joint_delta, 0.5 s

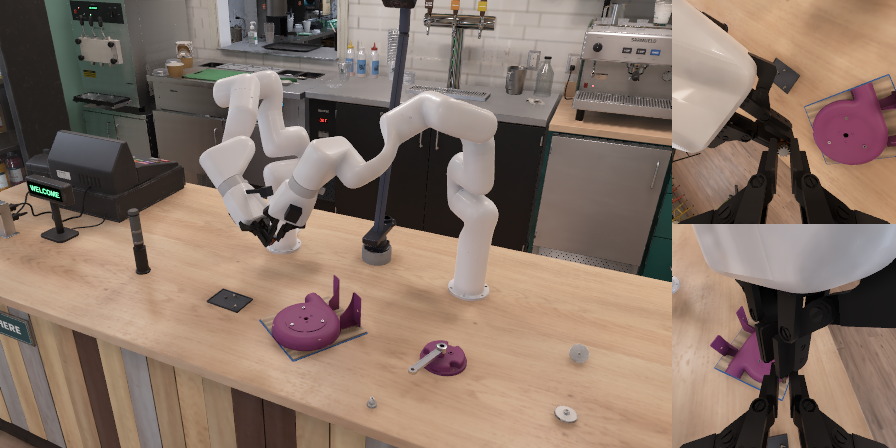R joints 50 -26 -37 145 46 40 -102, 457 -143 268, 21 74 -64, 98 -18 10, 11. L joints 47 7 -7 105 29 51 -125, 460 -104 295, 2 -49 -87, -50 75 -43, 13. Camera 1584 590 962, -81 -38 -44, -43 90 0

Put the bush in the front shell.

R500500500500500500500517 L500500500500500500500487
